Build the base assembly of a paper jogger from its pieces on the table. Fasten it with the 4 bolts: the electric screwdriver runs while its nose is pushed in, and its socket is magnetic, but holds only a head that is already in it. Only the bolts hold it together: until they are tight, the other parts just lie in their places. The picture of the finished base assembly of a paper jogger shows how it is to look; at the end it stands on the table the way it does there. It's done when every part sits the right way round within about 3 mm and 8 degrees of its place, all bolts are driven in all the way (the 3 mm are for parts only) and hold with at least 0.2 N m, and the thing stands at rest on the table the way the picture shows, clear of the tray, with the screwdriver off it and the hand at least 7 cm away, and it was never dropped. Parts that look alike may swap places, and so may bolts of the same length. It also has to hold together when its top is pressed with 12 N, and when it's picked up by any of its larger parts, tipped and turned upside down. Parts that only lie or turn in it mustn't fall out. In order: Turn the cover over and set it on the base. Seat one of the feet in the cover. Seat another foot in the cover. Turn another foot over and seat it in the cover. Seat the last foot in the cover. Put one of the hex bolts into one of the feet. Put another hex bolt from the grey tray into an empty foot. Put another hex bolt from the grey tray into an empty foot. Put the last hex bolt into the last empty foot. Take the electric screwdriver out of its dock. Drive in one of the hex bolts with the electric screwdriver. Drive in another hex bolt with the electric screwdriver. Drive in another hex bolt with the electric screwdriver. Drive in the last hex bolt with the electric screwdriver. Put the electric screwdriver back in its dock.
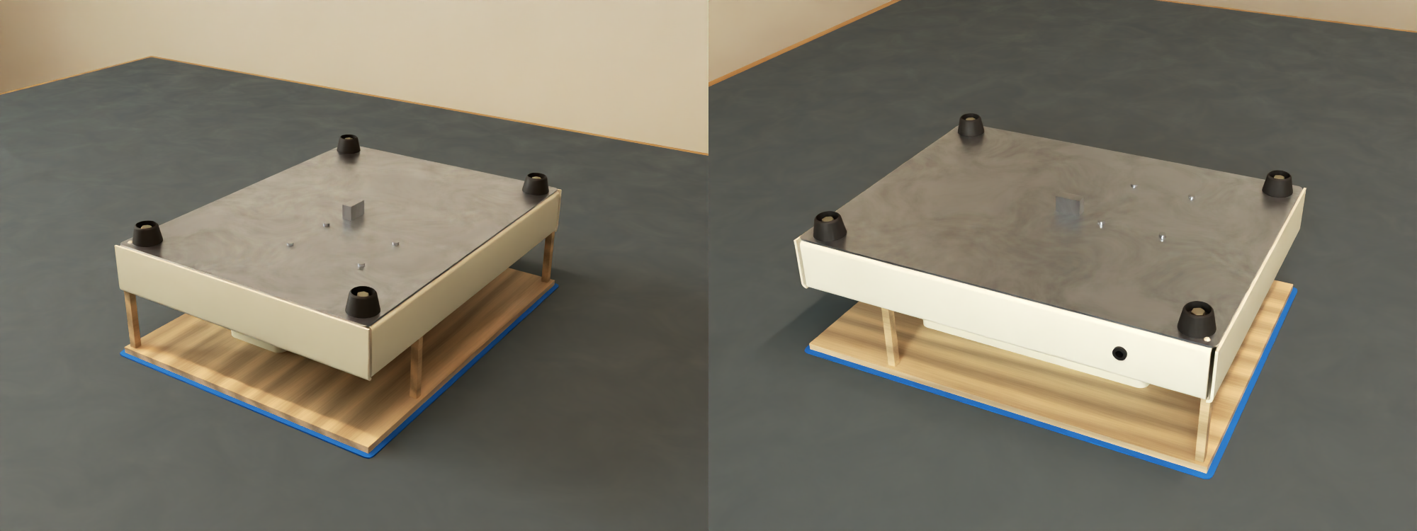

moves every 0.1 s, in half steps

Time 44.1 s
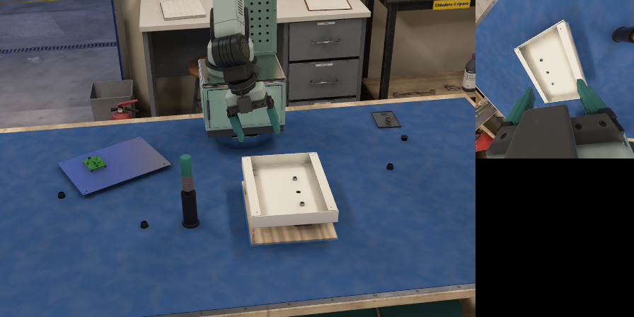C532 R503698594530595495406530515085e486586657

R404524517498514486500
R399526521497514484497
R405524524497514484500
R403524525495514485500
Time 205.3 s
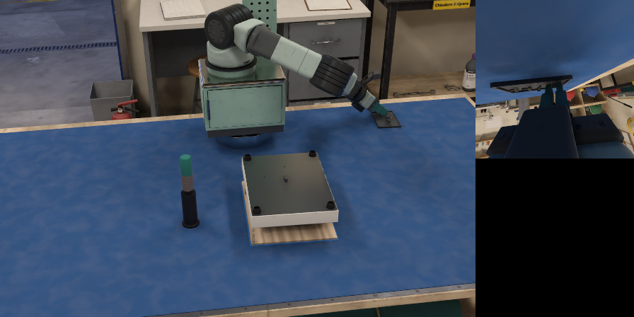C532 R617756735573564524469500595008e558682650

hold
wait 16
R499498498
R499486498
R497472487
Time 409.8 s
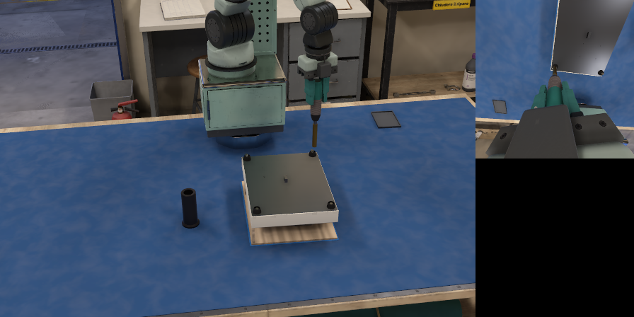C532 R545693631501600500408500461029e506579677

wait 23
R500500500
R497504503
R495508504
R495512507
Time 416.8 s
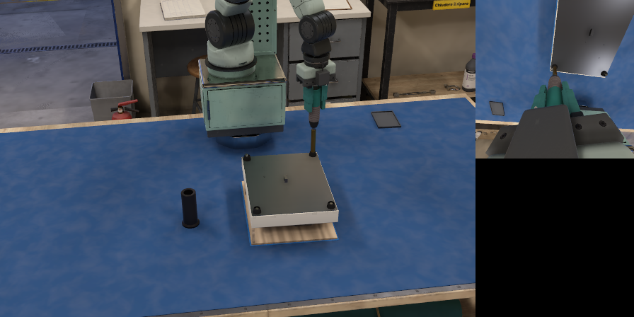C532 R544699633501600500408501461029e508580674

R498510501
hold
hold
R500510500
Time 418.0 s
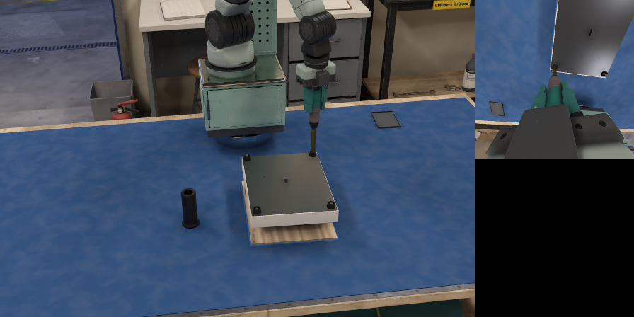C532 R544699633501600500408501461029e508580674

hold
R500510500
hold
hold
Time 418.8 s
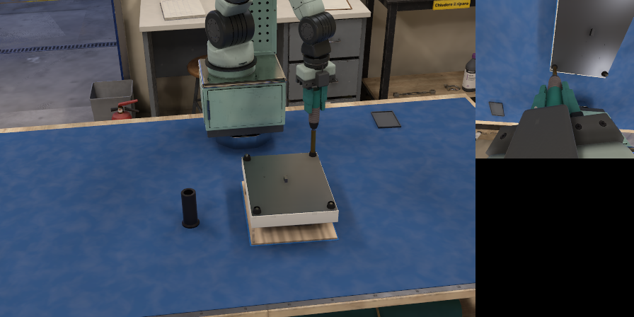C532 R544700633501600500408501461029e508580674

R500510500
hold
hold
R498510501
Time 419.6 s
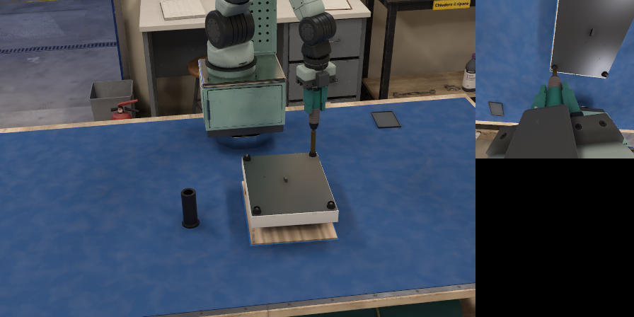C532 R544700633500600500408501460029e509581674

R498510501
hold
hold
hold
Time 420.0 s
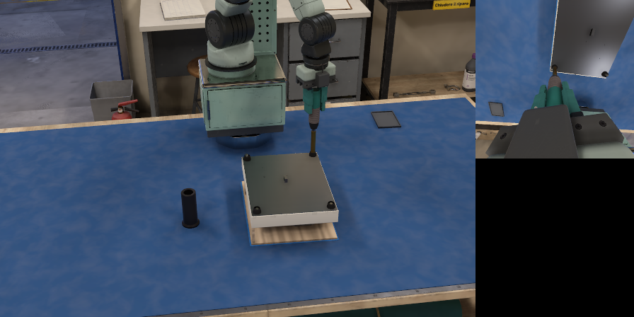C532 R544700633501600500408501461029e509581674

hold
Re498504489
hold
hold
hold
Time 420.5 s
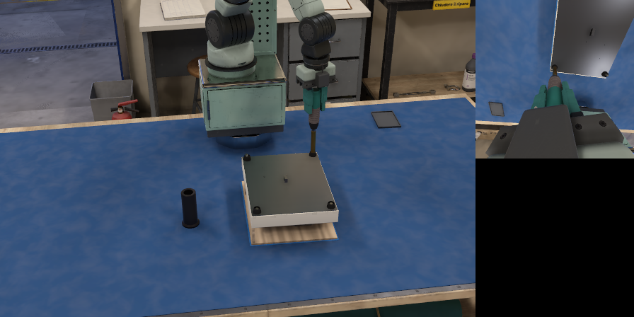C532 R544700633501600500408501461029e508581673

hold
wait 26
R498502501
R500488500
R494466490500502500500
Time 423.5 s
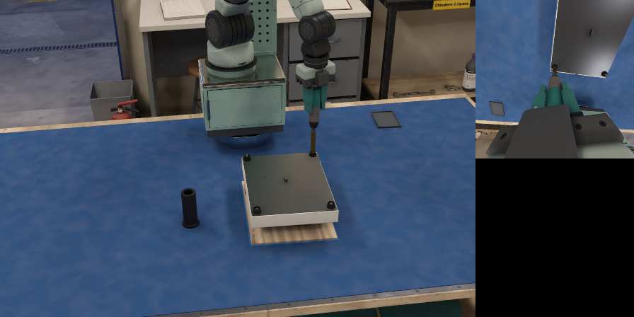C532 R544699633501600500408501461029e507580674

R488444474500506500500
R470450452500516500500
R447476432500524500500
R424494431500528500500
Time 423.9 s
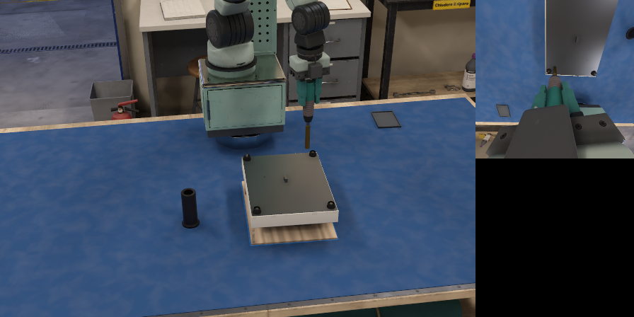C532 R537690623501600500404501471029e503579675

R410498448500530500500
R401498471498530501500
R394498493498530501500
R401500520500526500500
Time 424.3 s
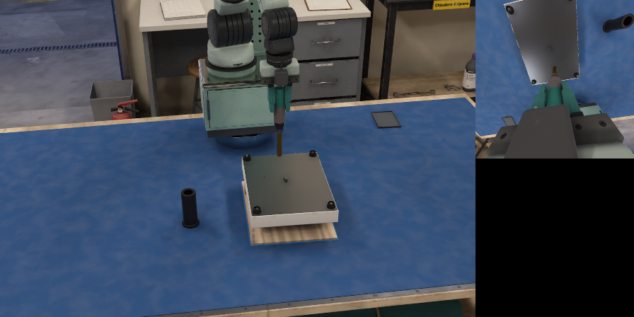C532 R516690616501600500400501494029e496578674

R405500537500524500500
R422500544500520500500
R442500542501516502500
R462504533501512502500
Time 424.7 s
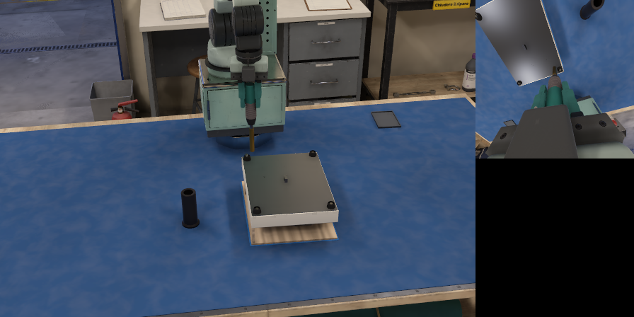C532 R499691624501600500400501509029e491575683

R479510518
R494510508
hold
hold
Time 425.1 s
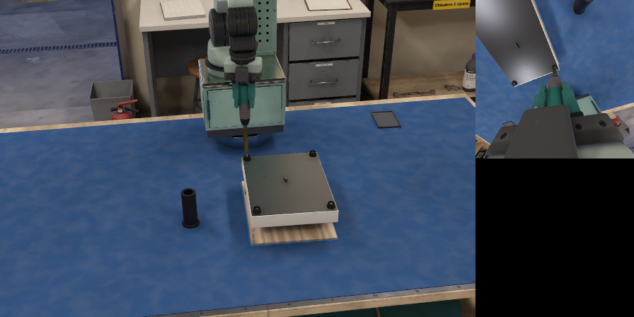C532 R496692627501600500401501512029e490575683

hold
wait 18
R500500500
R500504503
R501508507
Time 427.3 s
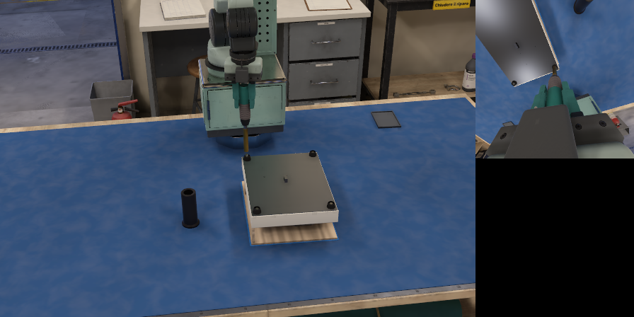C532 R496693627501600500401501512029e490575683

R502512509
R502516509
R501512507
R500508503
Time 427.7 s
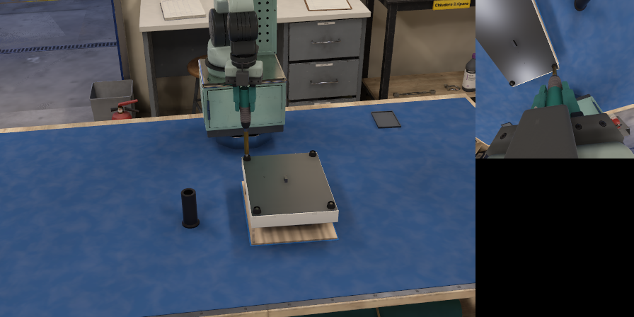C532 R497696629501600500401501512029e491575682

R500506500
R500506500
R500506500
R500508500
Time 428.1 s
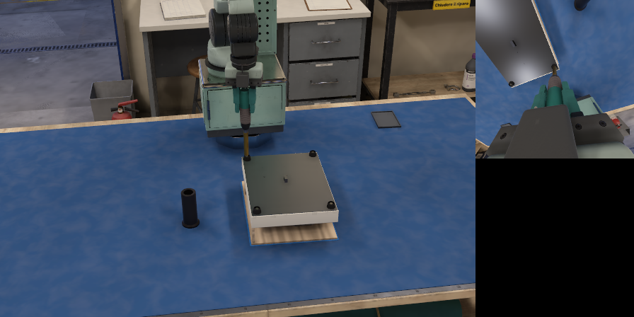C532 R497697629501600500401501512029e491575681

R500508500
R498506501
R497504500
R497504500
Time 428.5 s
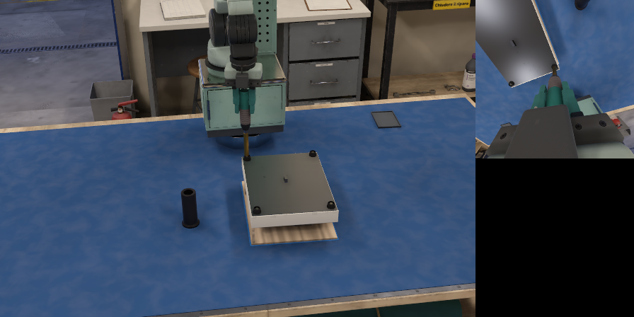C532 R496698629501600500401501512029e491576680

R497504500
R494504500
hold
hold
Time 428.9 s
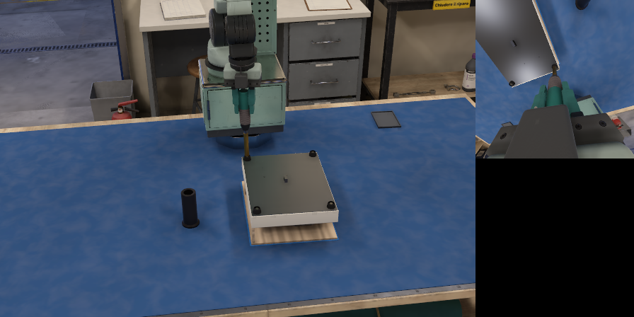C532 R496698629502600500401502512029e490576680

R500502500
R503500500
R504500502
R504500502
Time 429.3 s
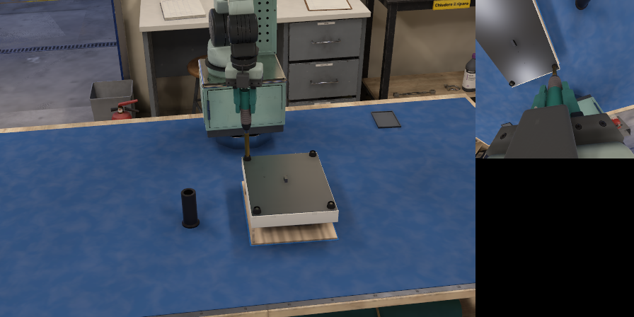C532 R497697629501600500401501512029e491576680

hold
hold
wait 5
R500504500
R500506500
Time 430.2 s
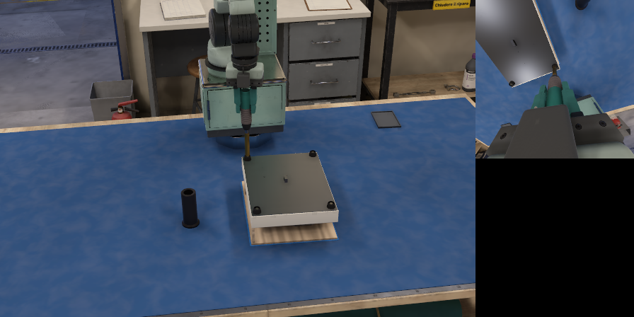C532 R497698629501600500401501512029e491576680

R500508500
R500508500
hold
R500508500
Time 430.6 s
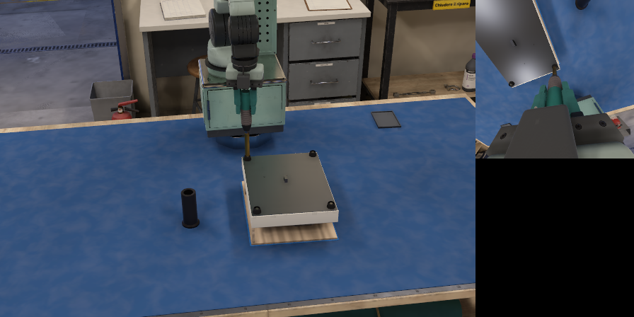C532 R497698629501600500401501512029e491576680

hold
hold
R500508500
hold
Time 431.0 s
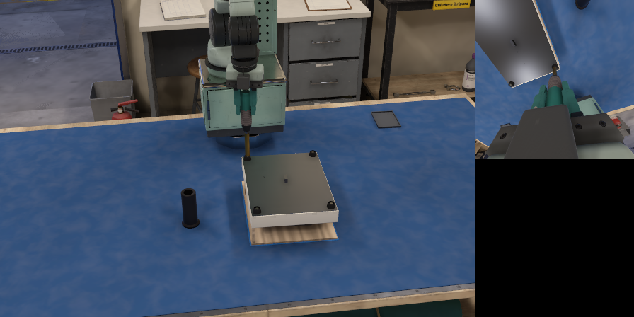C532 R497699629501600500401501512029e491576679

hold
R498508501
hold
R501508502
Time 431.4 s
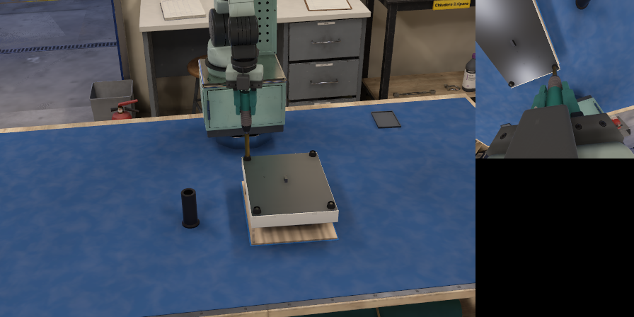C532 R497699629501600500401501512029e491576679

hold
R500508500
hold
R498510501
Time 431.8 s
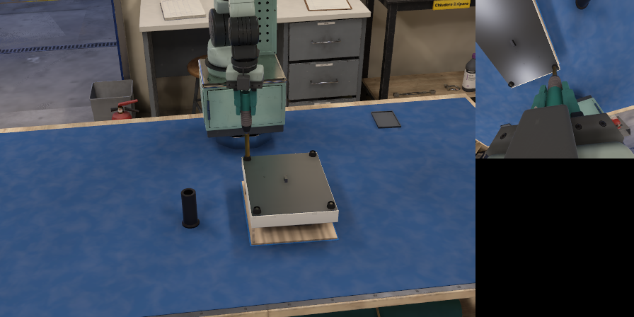C532 R497699629501600500401501512029e491576679

hold
hold
R500508500
hold
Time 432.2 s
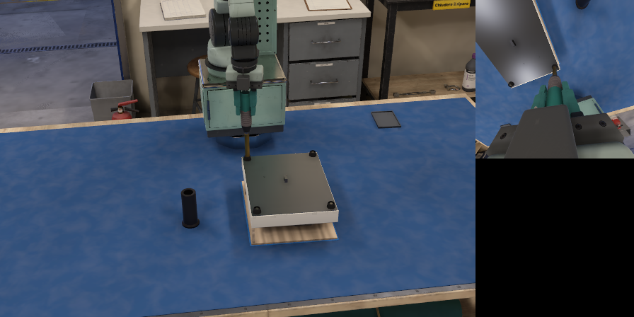C532 R497699629501600500401501512029e491576679

R500508500
hold
R500510500
hold
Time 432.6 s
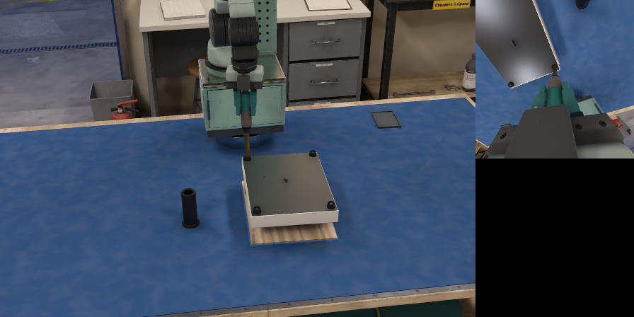C532 R497699629501600500401501512029e491576678

hold
hold
hold
hold
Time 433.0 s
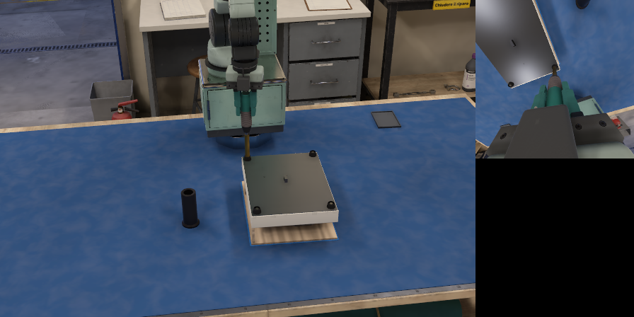C532 R497699629501600500401501512029e491576678

hold
hold
R498510501
hold
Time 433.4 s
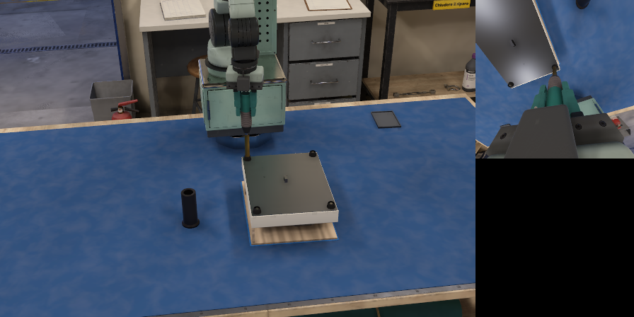C532 R497700629501600500401501512029e491576678

hold
R500508500
hold
R500508500
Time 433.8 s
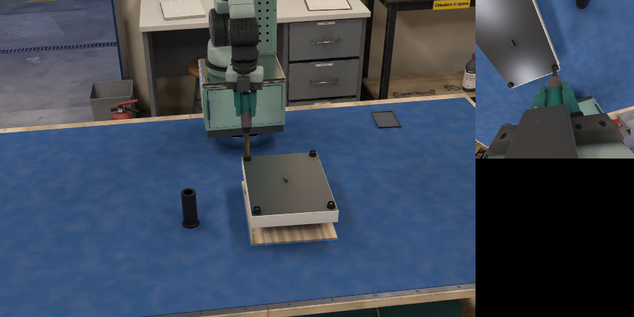C532 R497700629501600500401501512029e491576678

R500510500
hold
hold
hold
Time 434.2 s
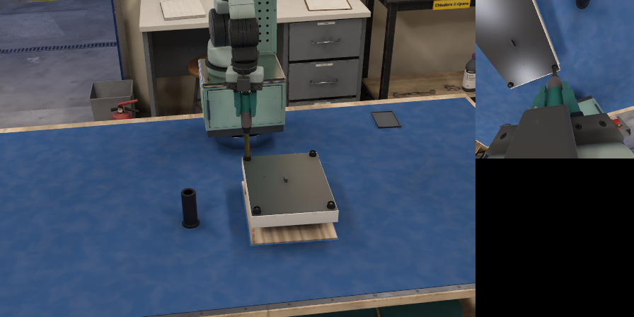C532 R497700629501600500401501512029e491576678

hold
hold
hold
hold
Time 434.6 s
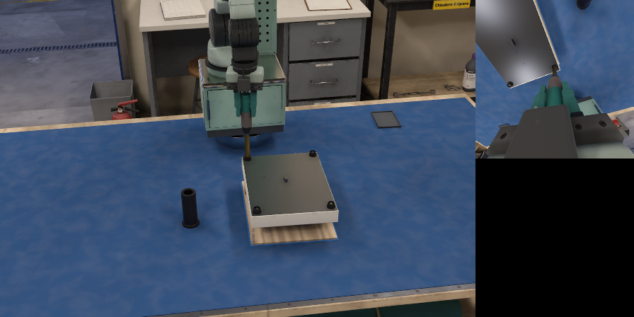C532 R497700629501600500401501510029e491576678

hold
hold
hold
hold
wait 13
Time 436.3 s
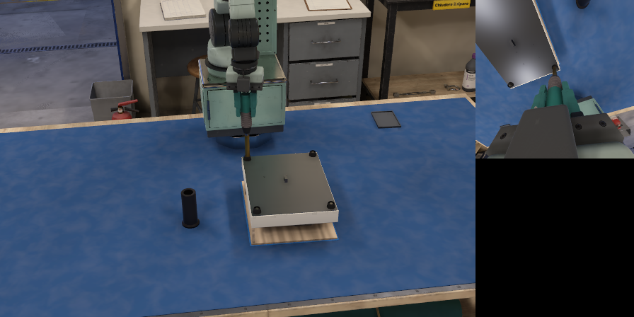C532 R497700629501600500401501512029e491576678

hold
hold
hold
hold
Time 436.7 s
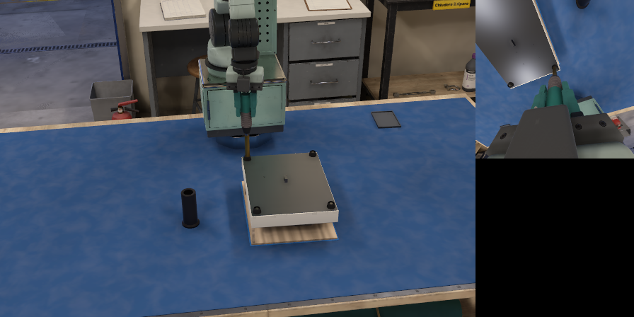C532 R497700629501600500401501512029e491576678

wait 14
R500500500
R500486500
R498464494
R493440485500502500500
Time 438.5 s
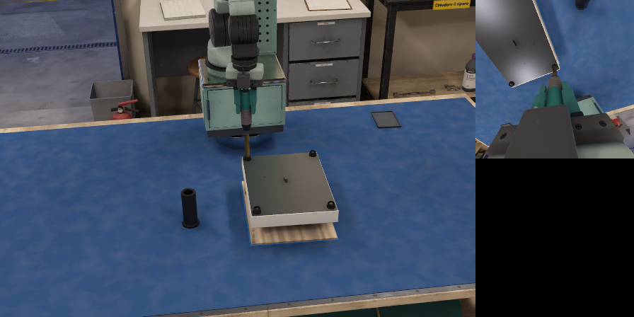C532 R497696628501600500401501512029e491575681

R479444460500504500500
R463468429500506500500
R451486416500506500500
R443490415500506500500
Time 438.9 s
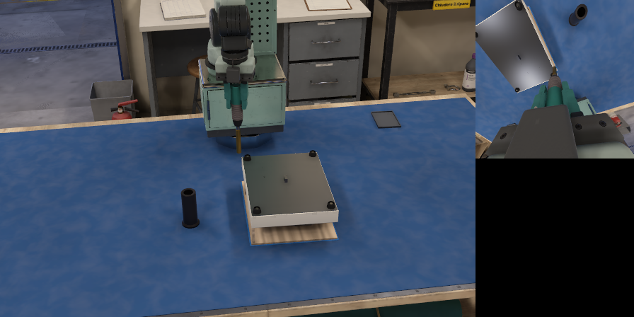C532 R490688615501600500401501515029e489576677

R435492416500506500500
R433494423498506501500
R429494427498506501500
R424494431500506500500
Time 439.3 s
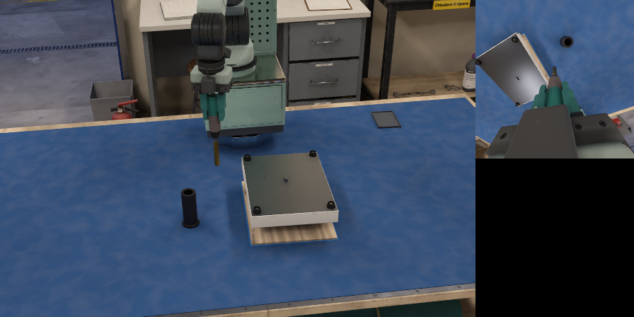C532 R475687598501600500402501520029e486582664

R424500439500506500500
R423508445498506501500
R442526460
R472546482
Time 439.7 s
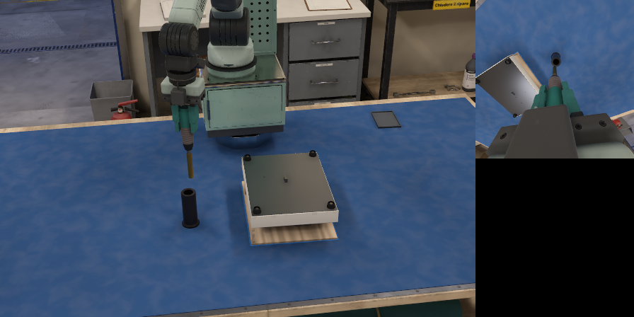C532 R460689586501600500403501523029e480588653

R489556494
R499556498
R503562500
R503570500500502500500
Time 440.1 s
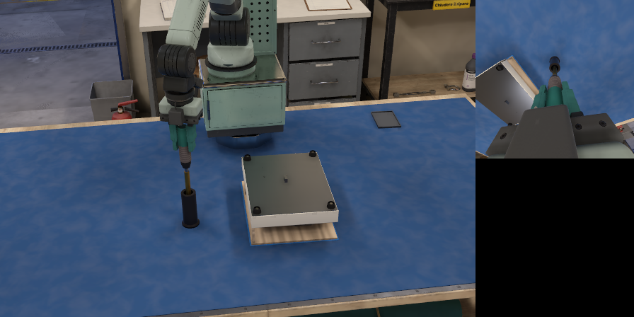C532 R458702585500600500403500523029e478594647

R500572500
R500568500
R500558500
R500544500
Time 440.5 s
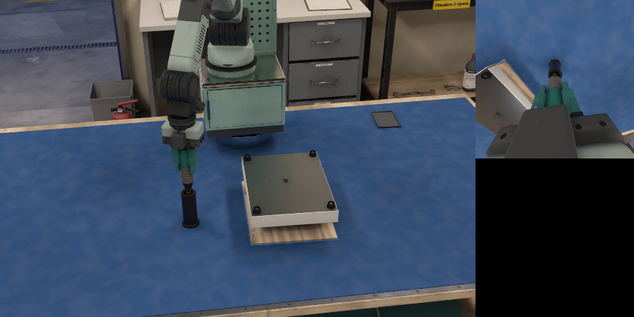C532 R458717585500600500403500524029e477600639

R500528500
R500518500
R500510500
hold
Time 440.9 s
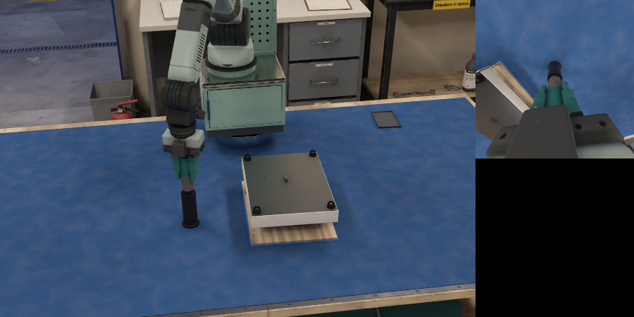C532 R458722585500600500403500524029e476603637

hold
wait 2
R500502500499500498520
hold
hold
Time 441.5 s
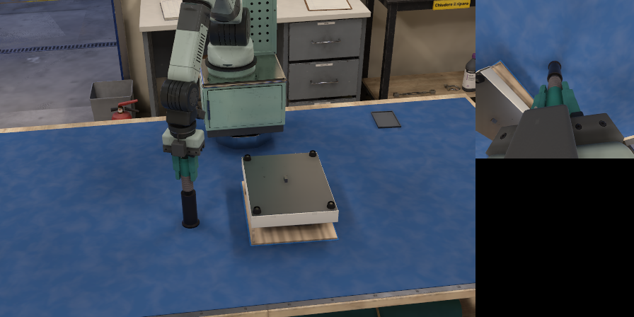C532 R458722585500600500403501524032e476603637

hold
hold
hold
R500496500
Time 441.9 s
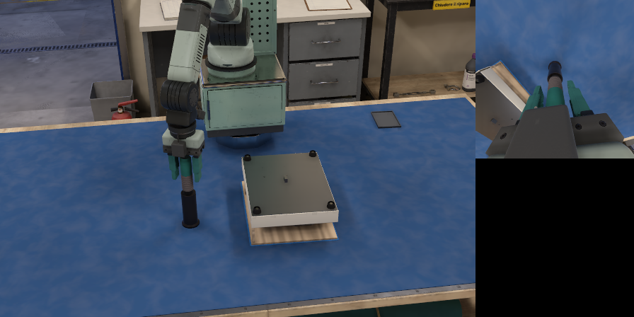C532 R458723585501600500403501524049e476603637

R500484500
R500466500500500500506
R500442500
R500426500
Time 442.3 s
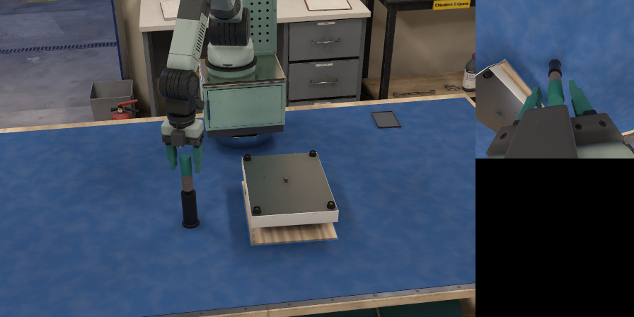C532 R458713585501600499403501524055e477599641

R500426500
R500442500
R499462498
R499480498
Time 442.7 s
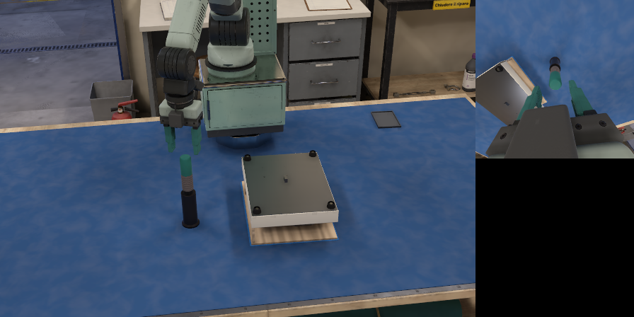C532 R458702585501600499403501524055e478593647

R500492500
hold
hold
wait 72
R498496504
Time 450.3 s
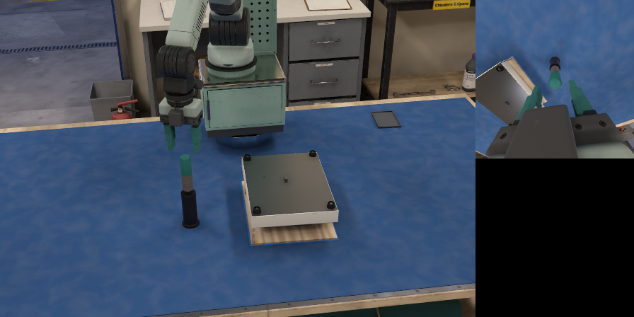C532 R458701585501600499403501524055e478593647

R497488515
R497480527
R496470538
R494468539
